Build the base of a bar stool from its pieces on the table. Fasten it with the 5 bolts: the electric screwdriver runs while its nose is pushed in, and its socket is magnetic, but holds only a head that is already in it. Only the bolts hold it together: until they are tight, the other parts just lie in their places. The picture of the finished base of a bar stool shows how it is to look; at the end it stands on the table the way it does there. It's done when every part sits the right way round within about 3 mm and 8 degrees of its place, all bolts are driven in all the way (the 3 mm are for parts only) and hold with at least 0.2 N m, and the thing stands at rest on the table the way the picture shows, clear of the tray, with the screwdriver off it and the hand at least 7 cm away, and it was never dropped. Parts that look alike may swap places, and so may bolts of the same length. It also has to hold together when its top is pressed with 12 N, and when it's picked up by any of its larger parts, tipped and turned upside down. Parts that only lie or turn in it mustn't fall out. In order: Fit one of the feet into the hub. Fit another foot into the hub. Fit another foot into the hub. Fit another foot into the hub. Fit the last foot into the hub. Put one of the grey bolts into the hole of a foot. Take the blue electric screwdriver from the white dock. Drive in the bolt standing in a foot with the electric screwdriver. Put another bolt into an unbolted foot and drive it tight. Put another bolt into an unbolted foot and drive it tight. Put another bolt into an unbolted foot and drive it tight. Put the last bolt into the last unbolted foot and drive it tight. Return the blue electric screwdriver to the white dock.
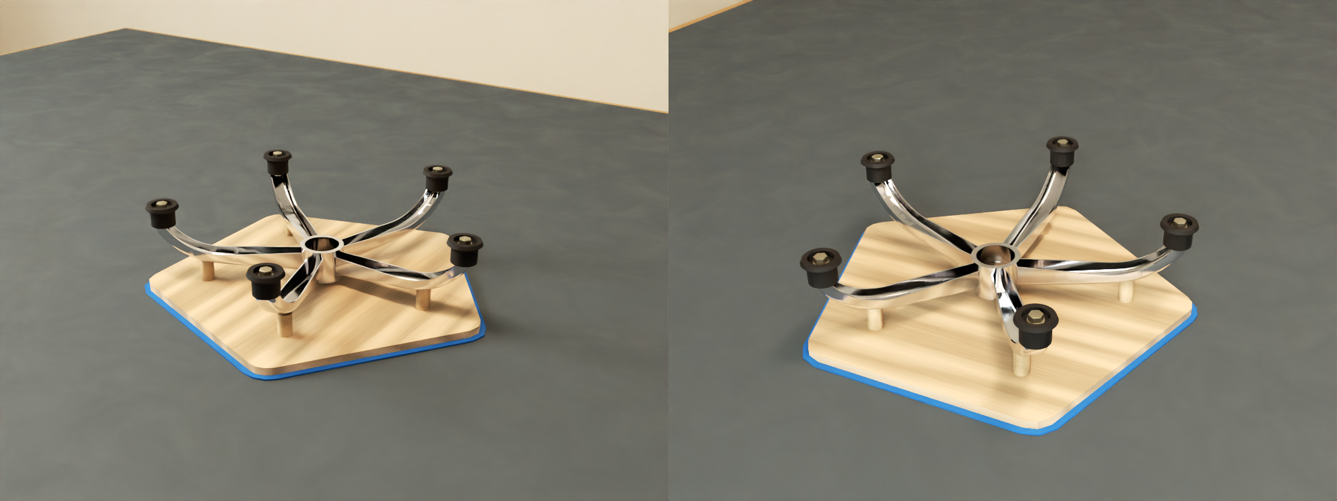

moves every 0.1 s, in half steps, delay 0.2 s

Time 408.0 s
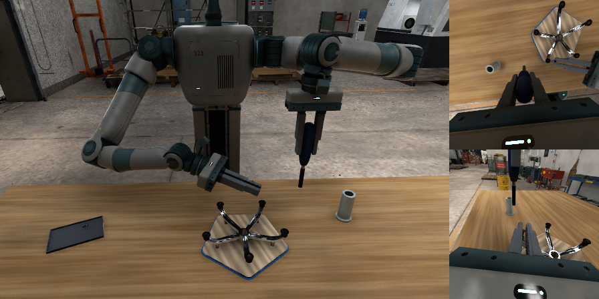C527 R529619409592527472470504405009e389612463 L557587410500600500400500498031e630534452

R510506504
hold
hold
R498498502
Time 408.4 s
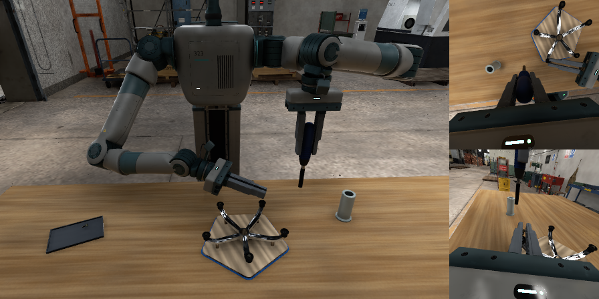C527 R531621410593525472471500404009e392614463 L557587410500600500400500498031e630534452

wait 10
R498498502
R496502502
R496508502
R496512502
R498514502
R498512502
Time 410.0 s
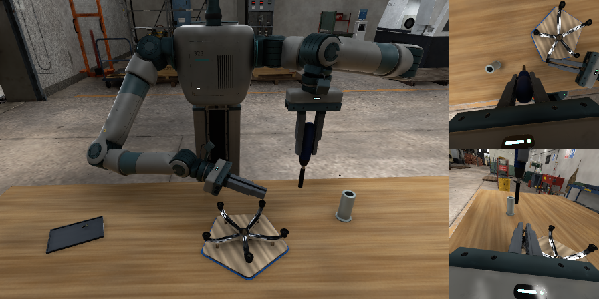C527 R531622410593525472471500404009e391613463 L557587410500600500400500498031e630534452

R498510502
R498508502
R500508502
R500506502
